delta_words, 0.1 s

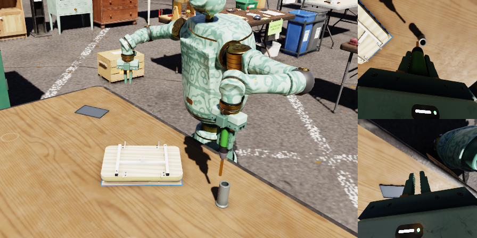R -233 718 1775, 0 100 1, 100 0 -4, 14. L 187 602 994, 0 100 0, 71 1 -71, 33. Base. Camera 849, 3 47 88, 100 -6 0

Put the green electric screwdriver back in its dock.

R left 1 L right 14 near 17 tipnear 1 ccw 9 tipright 1 close 10 B500500500
